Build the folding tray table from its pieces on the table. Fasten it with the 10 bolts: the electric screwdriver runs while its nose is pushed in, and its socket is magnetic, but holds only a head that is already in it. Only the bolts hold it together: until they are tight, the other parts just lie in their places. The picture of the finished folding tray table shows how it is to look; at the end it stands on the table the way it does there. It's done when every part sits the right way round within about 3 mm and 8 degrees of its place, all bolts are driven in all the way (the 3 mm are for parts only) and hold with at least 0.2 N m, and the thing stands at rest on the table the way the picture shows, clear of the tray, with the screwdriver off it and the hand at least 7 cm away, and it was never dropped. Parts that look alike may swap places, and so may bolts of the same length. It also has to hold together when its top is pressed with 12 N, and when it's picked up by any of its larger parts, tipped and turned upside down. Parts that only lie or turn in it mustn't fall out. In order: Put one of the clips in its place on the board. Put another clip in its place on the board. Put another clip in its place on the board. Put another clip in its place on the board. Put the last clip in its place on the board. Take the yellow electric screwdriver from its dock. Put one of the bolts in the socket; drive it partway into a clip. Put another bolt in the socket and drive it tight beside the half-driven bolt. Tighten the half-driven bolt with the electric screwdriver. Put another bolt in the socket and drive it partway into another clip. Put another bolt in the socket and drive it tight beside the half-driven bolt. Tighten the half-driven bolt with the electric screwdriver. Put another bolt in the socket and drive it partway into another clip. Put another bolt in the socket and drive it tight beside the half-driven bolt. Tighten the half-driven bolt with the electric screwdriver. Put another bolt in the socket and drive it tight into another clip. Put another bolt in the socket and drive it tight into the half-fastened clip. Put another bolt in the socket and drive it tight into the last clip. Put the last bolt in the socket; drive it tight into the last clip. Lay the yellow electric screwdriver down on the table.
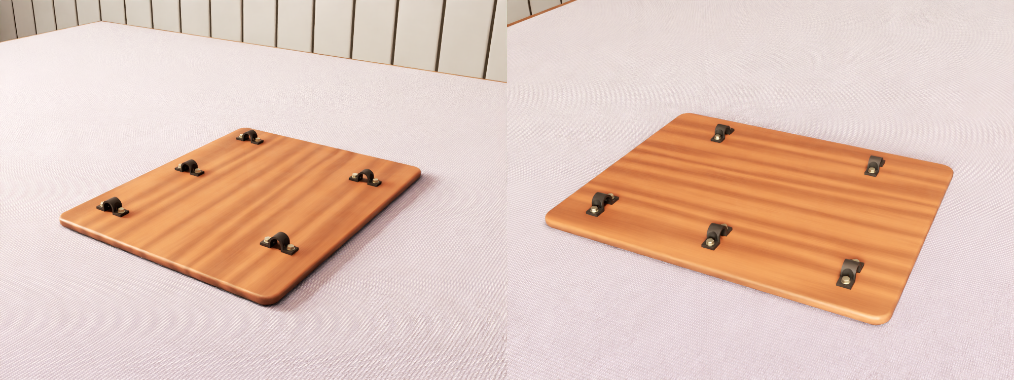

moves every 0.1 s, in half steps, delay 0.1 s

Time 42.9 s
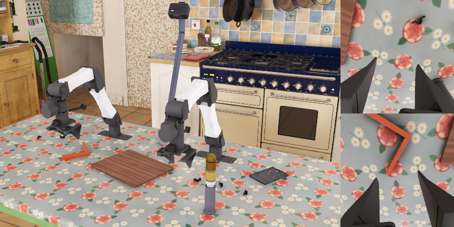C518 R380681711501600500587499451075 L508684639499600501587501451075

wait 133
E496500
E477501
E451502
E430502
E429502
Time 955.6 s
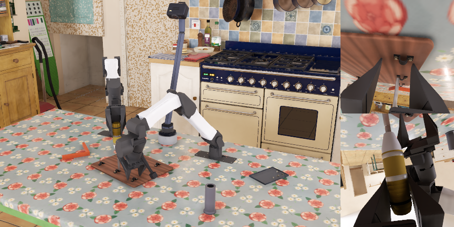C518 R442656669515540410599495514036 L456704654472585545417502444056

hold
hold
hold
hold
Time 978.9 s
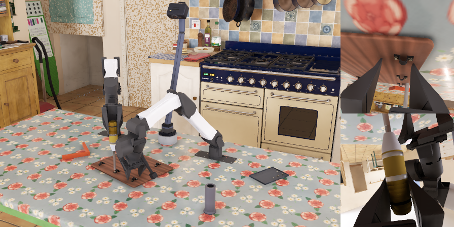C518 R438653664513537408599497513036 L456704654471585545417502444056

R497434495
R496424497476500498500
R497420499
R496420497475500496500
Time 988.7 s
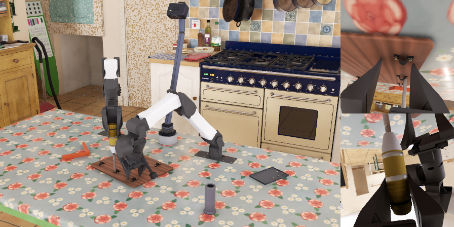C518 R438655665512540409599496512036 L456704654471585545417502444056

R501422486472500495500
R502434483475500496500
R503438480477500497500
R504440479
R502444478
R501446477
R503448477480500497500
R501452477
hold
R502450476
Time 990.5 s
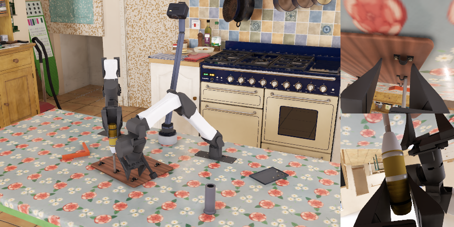C518 R438656665512541409599496512036 L456704654471585545417502444056

hold
hold
hold
hold
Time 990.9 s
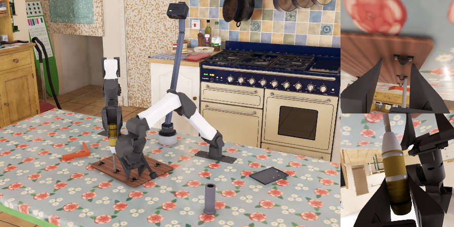C518 R438656665512541409599496512036 L456704654471585545417502444056

hold
hold
hold
hold
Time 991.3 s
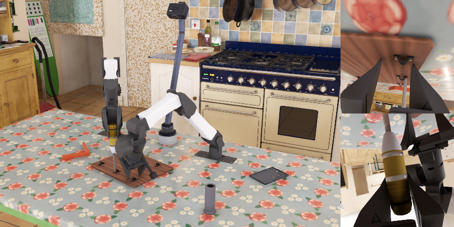C518 R438656665512541409599496512036 L456704654471585545417502444056

hold
hold
hold
hold
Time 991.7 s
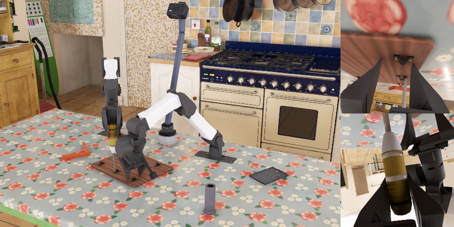C518 R438656665512541409599496512036 L456704654471585545417502444056

R503456480483500498500
R500474491490502499500
R495502503500502500500
R493542516515502503500
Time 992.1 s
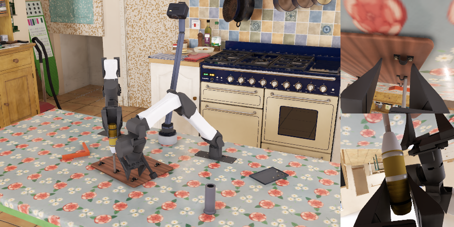C518 R438656665513541410599496512036 L456704654471585545417502444056

R494580531528500505500
R489612545542502506500
R490638559553500509500
R487652567558500509500
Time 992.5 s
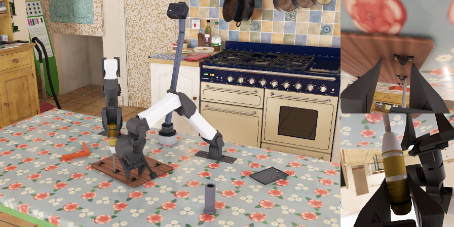C518 R438657665513542410599496512036 L456704654471585545417502444056

R486658572560502509500
R484660573
hold
hold
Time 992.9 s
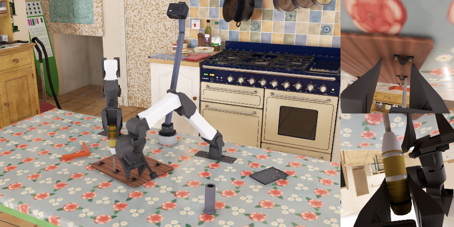C518 R438659665513542410599496512036 L456704654471585545417502444056

R485656575
hold
hold
hold
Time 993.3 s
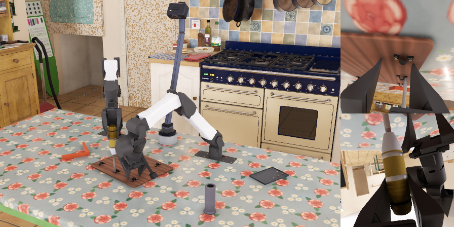C518 R438659665512542410599495512036 L456704654471585545417502444056

hold
R487656574
hold
hold
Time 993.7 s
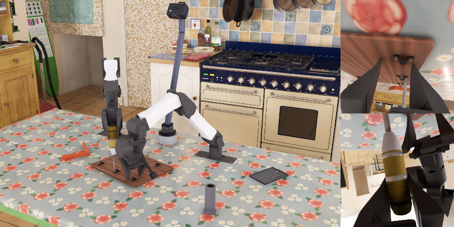C518 R438659665513542410599495512036 L456704654471585545417502444056

hold
R487656574
hold
R484656573
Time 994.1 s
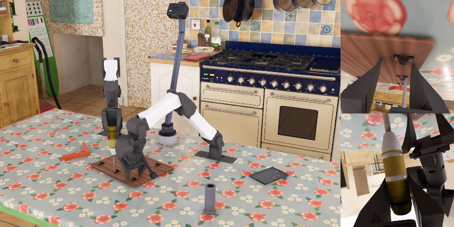C518 R438659665513542410599495512036 L456704654471585545417502444056

hold
hold
hold
R486656572
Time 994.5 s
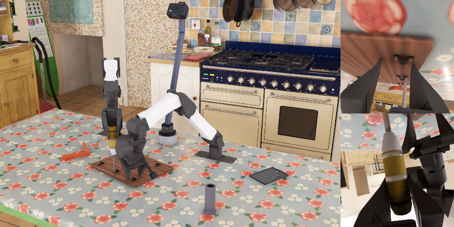C518 R438659665512542410599495511036 L456704654471585545417502444056

hold
hold
R486656572560502509500
R484658573
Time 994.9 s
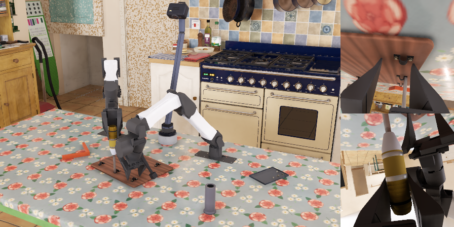C518 R438659665513542410599496513036 L456704654471585545417502444056

hold
hold
hold
hold
hold
R485658575
hold
R482660574
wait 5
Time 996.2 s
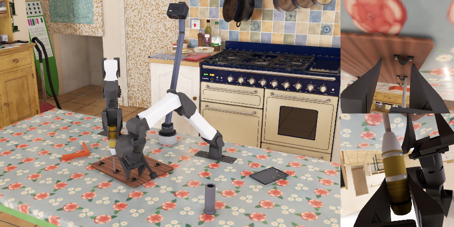C518 R438659665513542410599496513036 L456704654471585545417502444056

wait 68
R488636560551502508500
R489602538536502507500
R493548516515502503500
R500484496493502499500
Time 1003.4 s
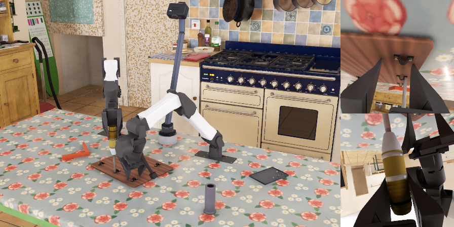C518 R438659665513542410599496513036 L456704654471585545417502444056

R500448484480502497500
R499422478470502496500
R500386475462502494500
R503346473451502491500
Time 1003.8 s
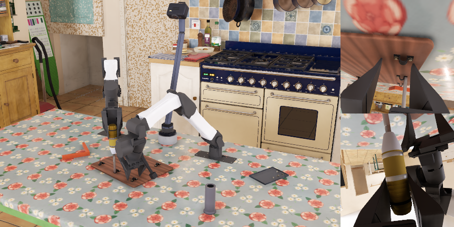C518 R438657665513540409599497512036 L456704654471585545417502444056

R504330475449502492500
R504322479452502493500
R501322481458502491500
R501340490467502494500
R515362506474496494500 L514530501501500490500
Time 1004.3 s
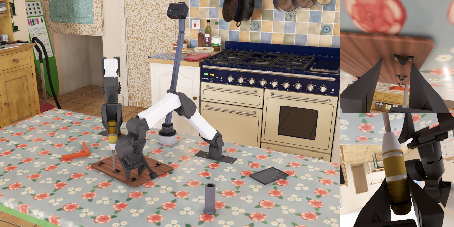C518 R438650663512538408599496512036 L456704654471585545417502444056

R526378518477492492500 L504506500501500497500
R547382526474486490500 L500494500499500498500
R564384533468480488500 L500486500
R573380539462476485500 L502464495497498499500
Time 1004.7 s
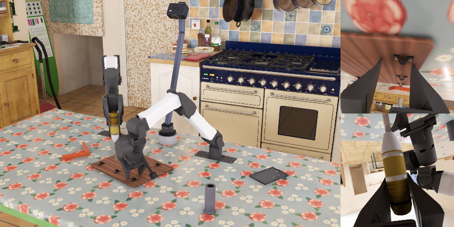C518 R442642667517539409599495516036 L456704654471584545417502444056

R573382548461476483500 L499440494495498503503
R572386554462476482500 L508430486496492500500
R568386556462476482500 L526430474497480495491
R557394548465478483500 L550442454499460489500
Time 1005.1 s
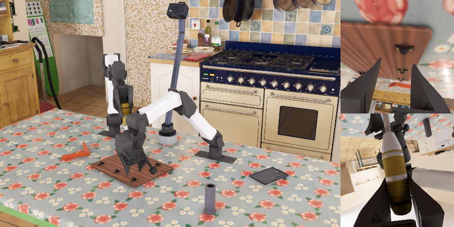C518 R455634676532531410595491531036 L457697653471585545418502442059

R546404541465482483500 L573458438499442487495
R531416526468488484500 L591470433502432483500
R520426514 L601478439504426479495
L599482444505424481500
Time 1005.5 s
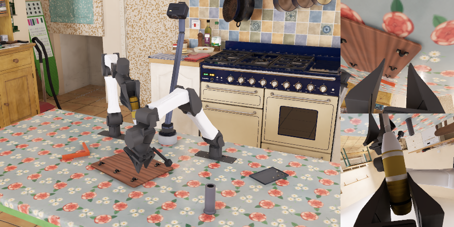C518 R463631685542526413591489541036 L469691643465587535443510419045

L595484449506424483496
R509416500470496487500 L594482454506424483500
L595482460506422485495
L598482466506420485500
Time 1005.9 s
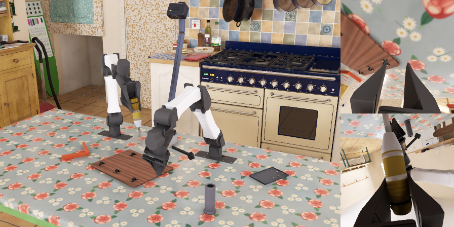C518 R463632685543526413590489542036 L487689633463590523492521403036

L595482469505420488496
L590484477506422490500
L590484484506422490495
L589484487507420492500
